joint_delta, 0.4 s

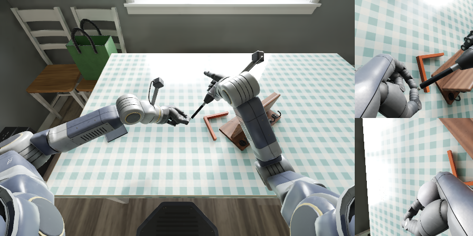R joints 25 42 -46 113 9 -93 158, 577 -127 234, 85 49 -20, 18 -62 -76, 0, tips 16 21 124, 21 27 114, 6 39 74, -10 38 74, -22 37 72. L joints 43 64 -91 109 64 -49 104, 436 -48 140, -22 -88 -43, -85 -5 53, 0, tips 18 -39 106, 19 -52 108, 6 -44 66, -10 -42 59, -21 -40 54. Torso joints 504. Base. Head 0 53. Camera 108 0 597, 60 0 -80, 0 -100 0

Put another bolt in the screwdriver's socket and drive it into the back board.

R496500501498500496502500t508526492i504485487m500501496r500502493l501503487 Lt500497498i501503498m500500500r500500500l500500500 B500500500
